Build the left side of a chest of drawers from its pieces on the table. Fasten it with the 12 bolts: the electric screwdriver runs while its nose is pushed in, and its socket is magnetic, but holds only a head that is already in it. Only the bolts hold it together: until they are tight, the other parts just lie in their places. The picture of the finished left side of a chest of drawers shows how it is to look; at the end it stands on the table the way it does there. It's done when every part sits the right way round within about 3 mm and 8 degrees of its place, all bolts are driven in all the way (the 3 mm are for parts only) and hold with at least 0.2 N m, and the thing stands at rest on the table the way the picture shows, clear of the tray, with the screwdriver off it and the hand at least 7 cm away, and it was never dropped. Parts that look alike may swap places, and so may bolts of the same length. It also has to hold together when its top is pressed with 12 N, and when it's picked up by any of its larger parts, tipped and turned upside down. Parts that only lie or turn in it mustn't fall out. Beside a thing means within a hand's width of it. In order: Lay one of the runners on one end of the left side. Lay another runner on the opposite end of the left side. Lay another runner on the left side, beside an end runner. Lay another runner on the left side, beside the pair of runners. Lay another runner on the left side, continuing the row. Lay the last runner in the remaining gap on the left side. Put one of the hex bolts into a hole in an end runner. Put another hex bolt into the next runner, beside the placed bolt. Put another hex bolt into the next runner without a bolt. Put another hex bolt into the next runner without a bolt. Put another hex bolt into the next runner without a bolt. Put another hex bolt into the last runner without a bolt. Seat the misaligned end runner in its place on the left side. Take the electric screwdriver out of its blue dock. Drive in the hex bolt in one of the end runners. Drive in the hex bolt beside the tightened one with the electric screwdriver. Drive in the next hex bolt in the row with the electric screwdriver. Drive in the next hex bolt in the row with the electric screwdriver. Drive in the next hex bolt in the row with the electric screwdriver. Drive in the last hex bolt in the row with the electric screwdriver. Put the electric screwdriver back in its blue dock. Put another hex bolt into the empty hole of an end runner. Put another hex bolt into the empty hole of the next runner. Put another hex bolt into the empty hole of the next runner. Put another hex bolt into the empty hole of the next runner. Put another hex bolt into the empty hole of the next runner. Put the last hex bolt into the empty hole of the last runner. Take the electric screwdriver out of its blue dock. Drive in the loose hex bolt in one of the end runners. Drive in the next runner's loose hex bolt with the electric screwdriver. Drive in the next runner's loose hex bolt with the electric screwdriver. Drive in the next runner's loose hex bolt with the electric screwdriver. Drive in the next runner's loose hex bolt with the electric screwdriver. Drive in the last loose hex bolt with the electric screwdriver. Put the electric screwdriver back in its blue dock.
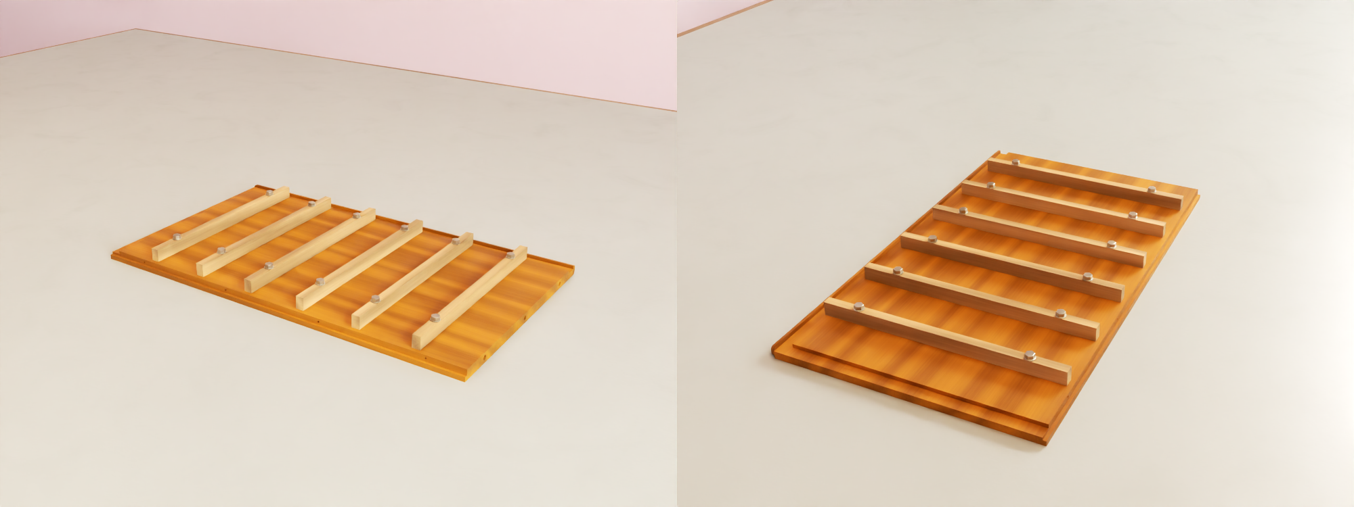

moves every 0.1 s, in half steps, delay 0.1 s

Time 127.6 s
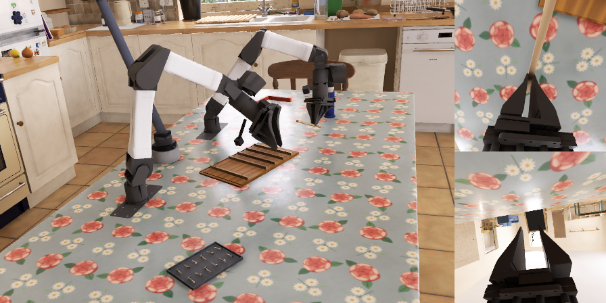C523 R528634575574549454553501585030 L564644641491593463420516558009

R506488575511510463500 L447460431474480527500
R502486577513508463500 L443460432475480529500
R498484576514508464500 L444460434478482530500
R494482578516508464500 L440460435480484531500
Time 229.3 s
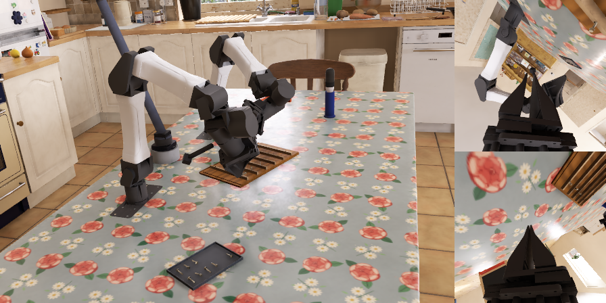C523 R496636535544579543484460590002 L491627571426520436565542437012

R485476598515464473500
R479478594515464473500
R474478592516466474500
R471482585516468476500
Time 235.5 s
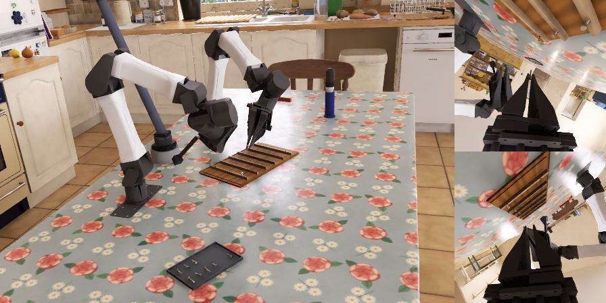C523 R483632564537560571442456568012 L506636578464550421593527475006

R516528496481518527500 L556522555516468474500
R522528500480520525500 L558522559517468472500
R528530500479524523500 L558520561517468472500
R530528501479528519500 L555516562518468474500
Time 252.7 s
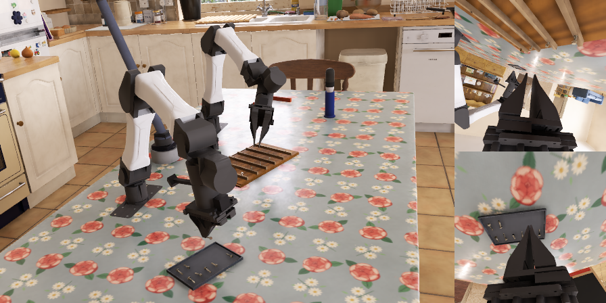C523 R476648481517599501560489579002 L508637584471558424596523481012

R552480587509466475500 L451474468483534528500
R545478588508466476500 L452480472483532528500
R542476589507466474500 L454484471483532528500
R540476590509466473500 L457486474481532529500
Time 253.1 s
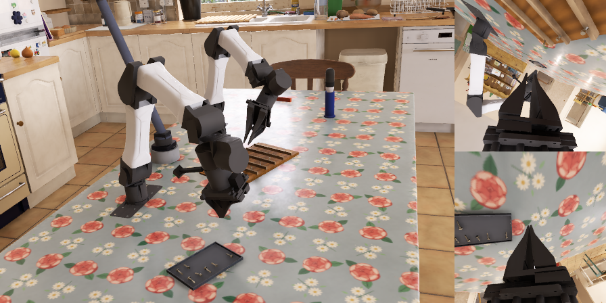C523 R486645496530595511540477589002 L500632579447544427585534460012

R534476592511464474500 L461484477481530527500
R530478593509464475500 L463480478480526525500
R526478597509466475500 L467482476485522521500
R520476600511466474500 L474486472489514515500
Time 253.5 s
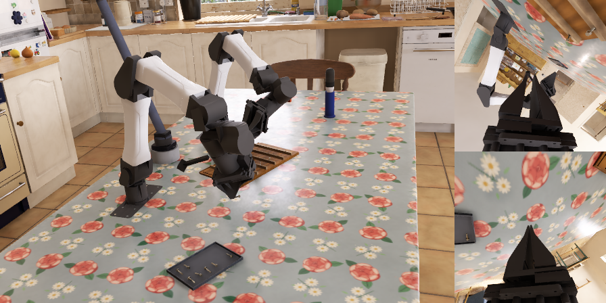C523 R492641513540588524516468593002 L494629576430526434570541442012

R515476599511466474500 L479490469495508509500
R511478599511464474500 L483490474
R507478598511464474500 L487494479497504503500
R500478597514464475500 L490496487
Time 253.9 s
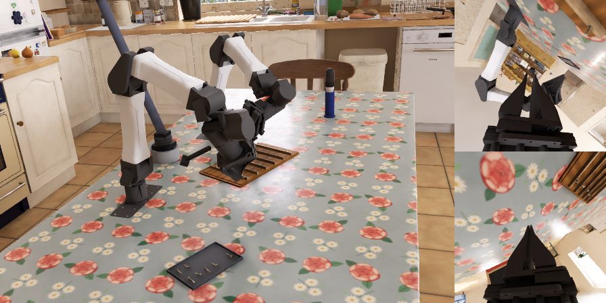C523 R495637531546580539490461591002 L491627572426521436566542438012

R492478595514466475500
R487480593514466475500
R483480593514466475500
R480480592516464474500
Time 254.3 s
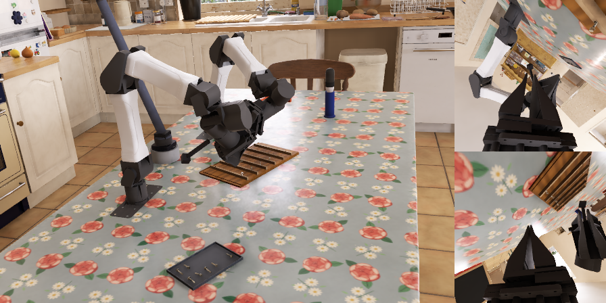C523 R494633548546569555464457583002 L491627571426520436565542437012

R478480586516466476500
R475480579515468479500
R476484563512474482500
R479488549509480486500
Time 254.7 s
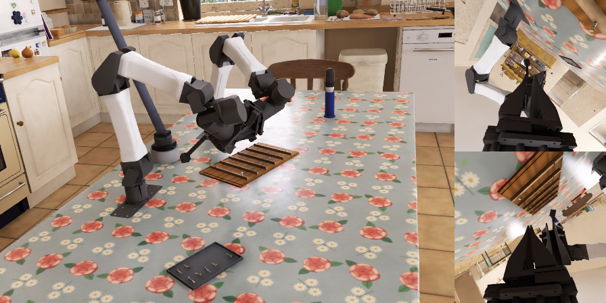C523 R490630563541558570442457569002 L491627571426520436565542437012

R483492534506486489500
R489494521
R494496513
R497498508
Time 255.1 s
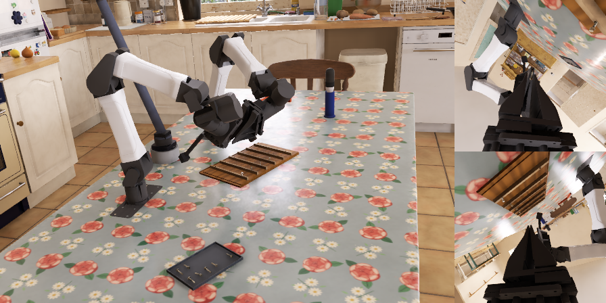C523 R487629568539554575436458564002 L491627571426520436565542437012

hold
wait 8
L495502493
L496500491
L495500487
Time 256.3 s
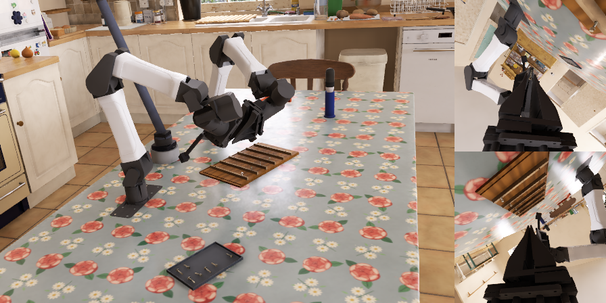C523 R487629568539554575435458564002 L491627571426520436565542437012

L494498485
L494498485
L494498485
L496500484
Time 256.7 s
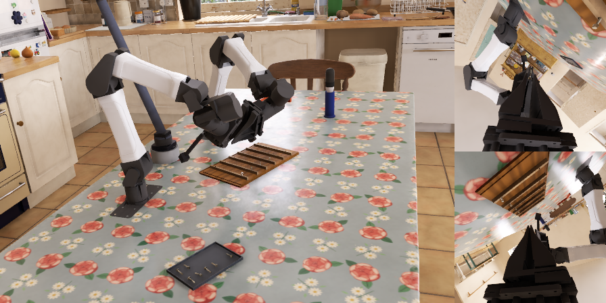C523 R487629568539554575435458564002 L490627570425520437565543437012

L497500486
hold
L496502491
hold
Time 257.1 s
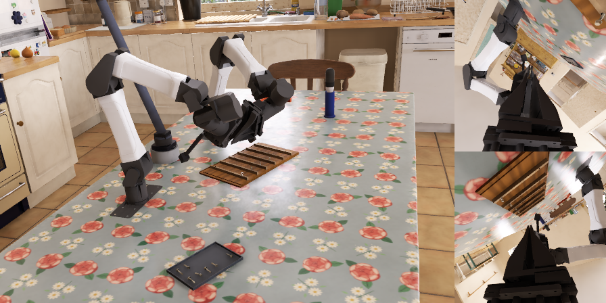C523 R487629568539554575435458564002 L490626569425520437564543437012

L497502493
hold
L497504493500500500497
hold
L498504494500500500497
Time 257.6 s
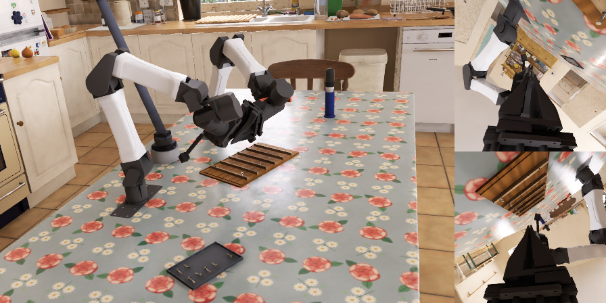C523 R487629568539554575435458564002 L490626568425519437564543437008

hold
R496498506504498499500
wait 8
R496498506504498499514
R496498506504498499510
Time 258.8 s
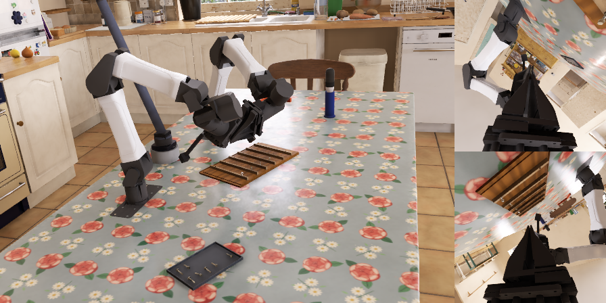C523 R487629568539554575435458564004 L489626568425519437564543437006

hold
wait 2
L506502500499498496500
L519498510500494494500
L533504519501486487500
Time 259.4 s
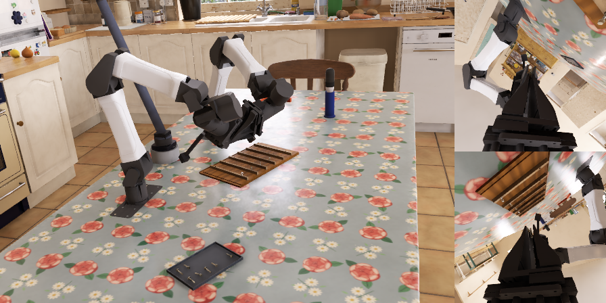C523 R487629568539554575435458564012 L490626568425520437564543437006

L551510531505476481500
R494496502 L567516540507472474500
R493494492503500497500 L578516545507470469500
R488498481500502500500 L579520553511470468500
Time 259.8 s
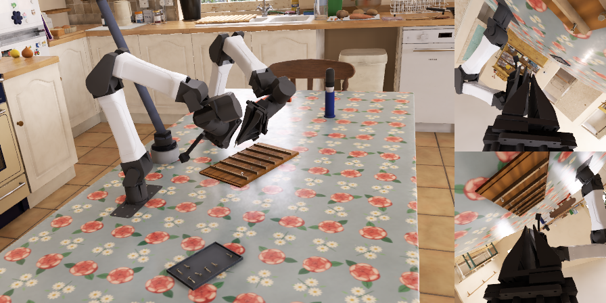C523 R487629568538554575435458563012 L499630573437530428577537448006

R486504471496504506500 L575526561514470469500
R488510475493506514500 L575530569516472470500
R498518484489508521500 L574532574519474471500
R510522492486512525500 L570530580521476470500
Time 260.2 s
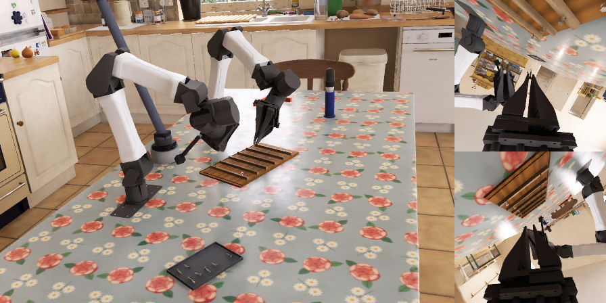C523 R484631564537558572439457566012 L513635583459546421591523466006

R520526496483518528500 L566528586523476472500
R527528502479520528500 L560528592523476472500
R534528504477522524500 L553526595524478473500
R539528506478526521500 L541526583521484477500
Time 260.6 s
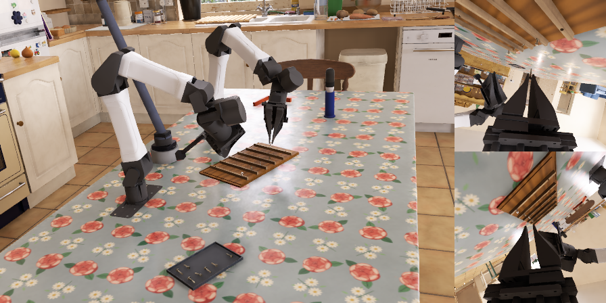C523 R487636564534571562456454577012 L525641597481562424598510483006

R542526507478528520500 L531526563516488481500
R543524511478530515500 L513530538511492489500
R546520514479532513500 L496536517507496497500
R550520517481534507500 L493532503504498500500
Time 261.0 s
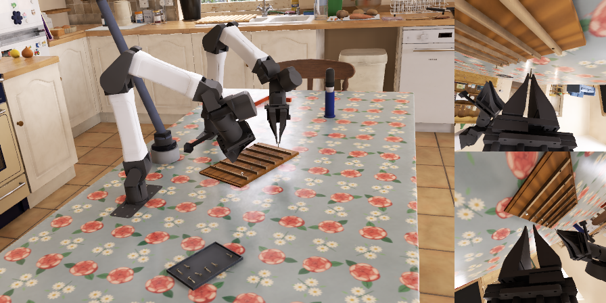C523 R494641566534582546477460589012 L529647607492570429600502491006

R553518520483534505500 L497524497
R553516524484536502500 L497524493
R555512526485536500500 L494526496
R556510527486538497500 L493524498
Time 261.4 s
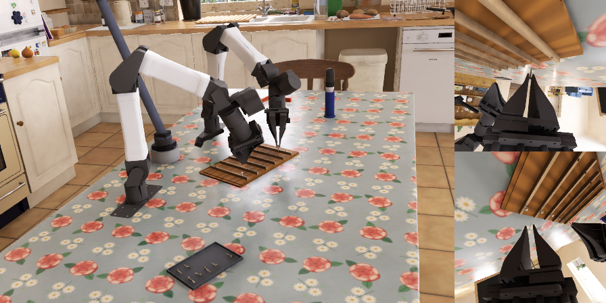C523 R502644569539587529500468595012 L530649606493570429600501492006

R559510530489538494500 L496520500
R559510535490540491500
R558508537493540488500 L496514500
R556504538494538485500
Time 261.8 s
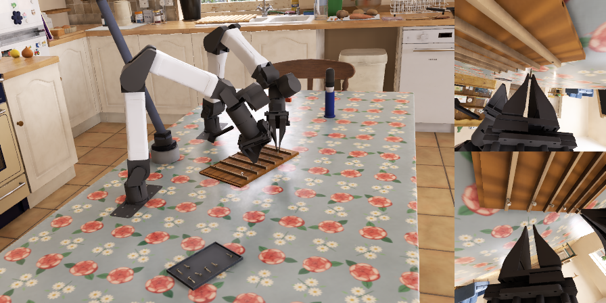C523 R511646575547587513524473594012 L529651606493570429600502492006

R554502539496536484500
R548500535499530486500
R537498528499524487500
R527496519501516491500
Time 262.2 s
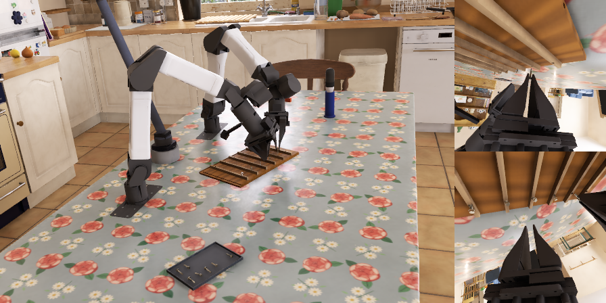C523 R519647581556583501541472587012 L529651606493570429600502492006

R518498514
R514498507500504496500
hold
hold
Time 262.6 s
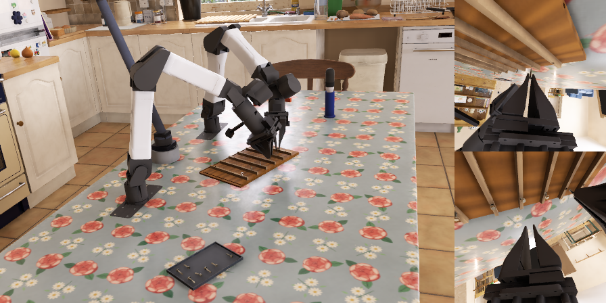C523 R521647582558582498545470584012 L529651606493570429600502492006

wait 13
R508500503499502498518
R510500487498502501500
R513502467498502505500 L497512499
R516502442495502509500 L497514499
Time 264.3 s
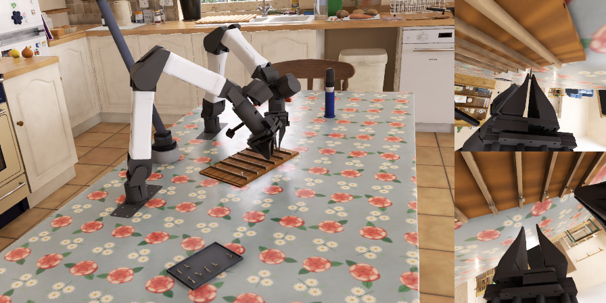C523 R521647582558582497545471585030 L529651606493570429600502492006

R520504415492506512500 L497516497
R518506394491508514500 L497516497
R514506383491510516500 L495516498
R506504379494510517500
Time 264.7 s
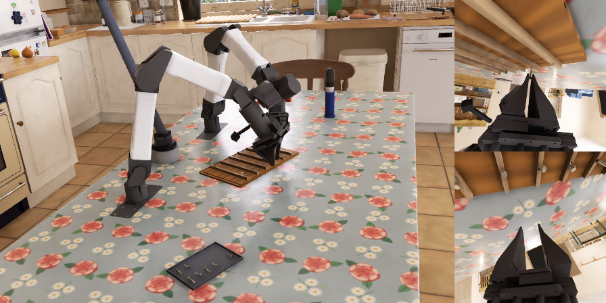C523 R525647565551585491550479584030 L529652605493570429600502492006

R501502382494508517500 L496514500
R494504382497508519500
R489504380497508519500
R481504381498508518500
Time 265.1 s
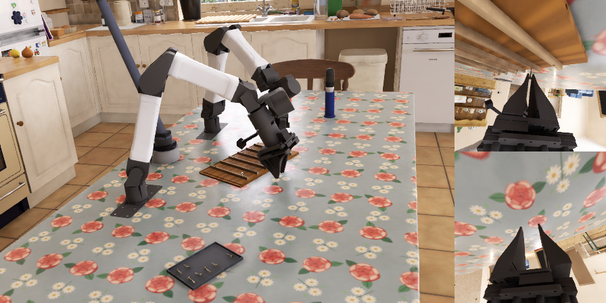C523 R525648543541590484558488581030 L529652605493570429600502492006

R473502382498508518500
R465500385501508519500
R462500388503508518500
R459500389505508517500
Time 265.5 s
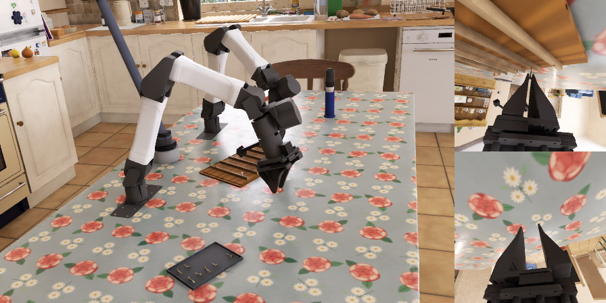C523 R519647521530593480563496577030 L529652605493570429600502492006

R454500394506508515500
R448502396508506514500
R440504397508506514500
R433504400510508515500
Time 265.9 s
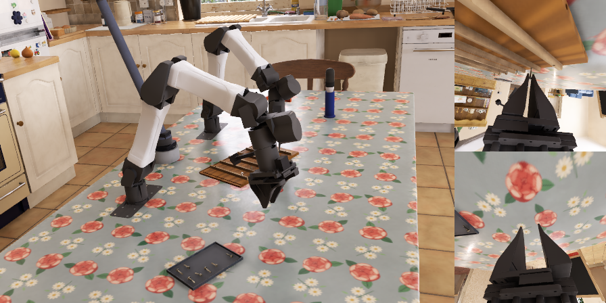C523 R511647501520596482567500574030 L529652605493570429600502492006

R424504405510508515500
R422504410511508513500
R419504414513508510500
R416502419513508510500
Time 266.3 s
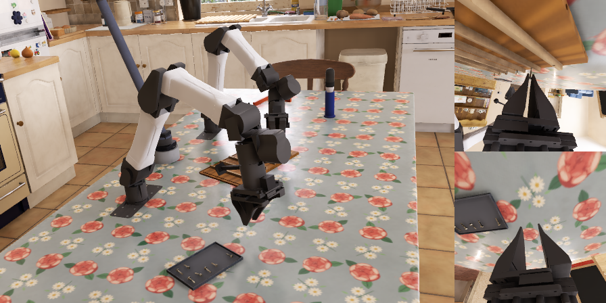C523 R497648483511598486571502570030 L529652605493570429600502492006

R412502423514506509500
R412504436514506507500
R418510444513506506500
R438522462512506504500
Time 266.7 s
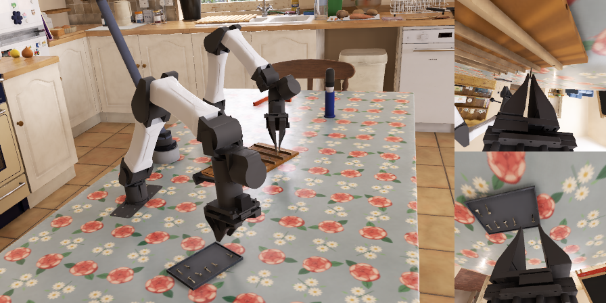C523 R480648470505600493574501567030 L529652605493570429600502492006

R463532478510504503500
R487534494507502502500
R504528505
R506526509
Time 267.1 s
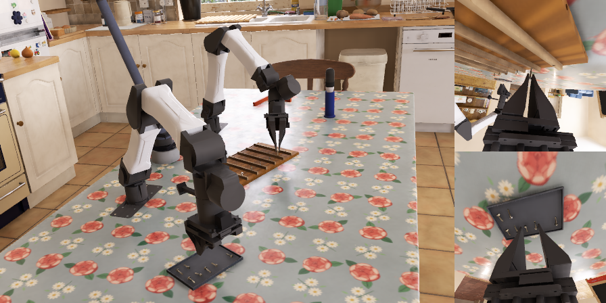C523 R474652465503600496576500565030 L529652605493570429600502492006

R506522509
hold
hold
R505514507
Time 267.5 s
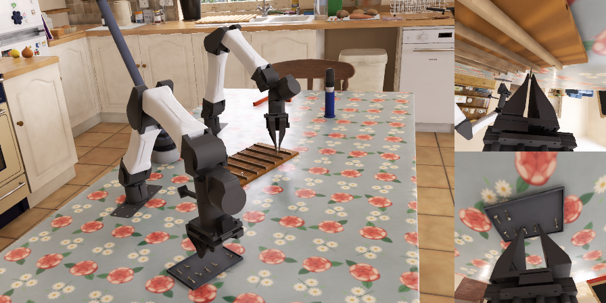C523 R474653466503600496576500565030 L529652605493570429600502492006

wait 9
R505514507503500501496
R505518507503500503500 L498512501
R504520505501500504496 L498514501
R506524504 L498516501
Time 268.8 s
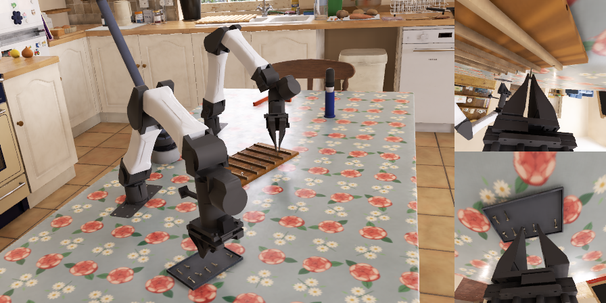C523 R475654466503600497576500565023 L529652605493570429600502492006

R505524502501502502496 L498516501
R506528504 L498516501
R507530506501500504496
R505530507 L496514501
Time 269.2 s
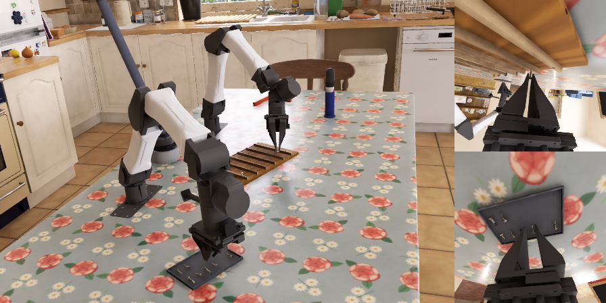C523 R476657466503600496576500565015 L529653605493570429600502492006

R502528506503500503496
R501526504
R501524504
hold
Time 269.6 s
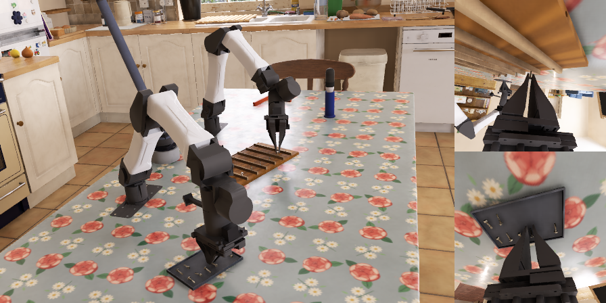C523 R477659466503600496576500565011 L529653605493570429600502492006

R502516506501500502497
hold
R500516504501502502497
hold
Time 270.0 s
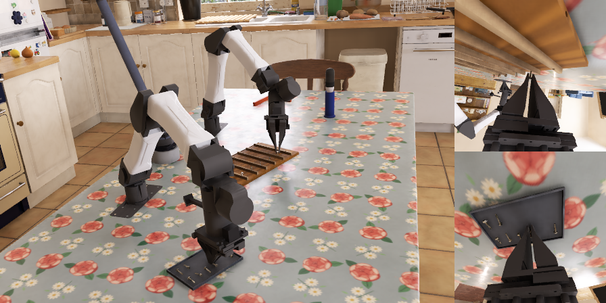C523 R477659466503600497576500565002 L529653605493570429600502492006

L498510501
hold
hold
R499516503501500502505
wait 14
L498510501503500501504
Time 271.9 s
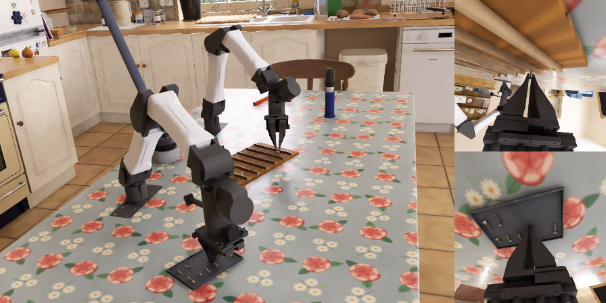C523 R477659466503600496576500564002 L529653605493570429600502492006

hold
hold
hold
hold
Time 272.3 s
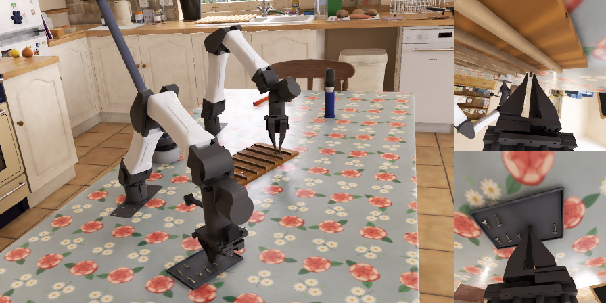C523 R477659466503600496576500564002 L529654605493570429600502492010

L498506501
L498504501502500499505
L501494497499500498500
L504480494499500496500
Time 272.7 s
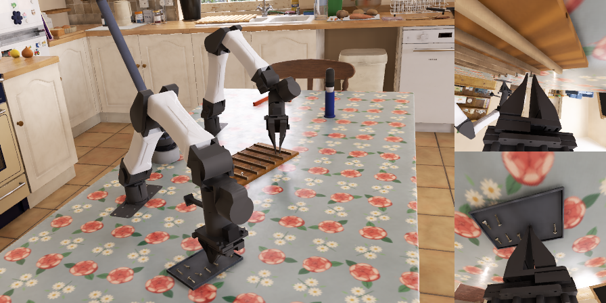C523 R477659466503600496576500564002 L529654605493570429600502492015

L506468493
L506454493498500494500
L506446493
L504446494496500495500
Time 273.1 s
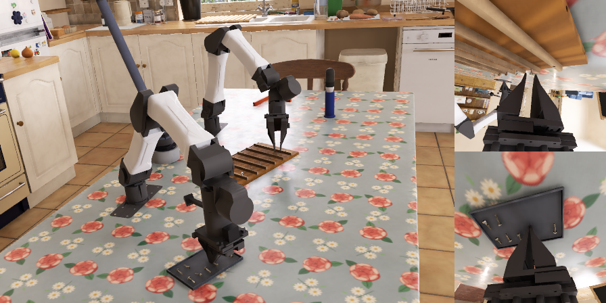C523 R477659466503600496576500564002 L529651605493571430600502492015

L502460495
hold
hold
L500486496
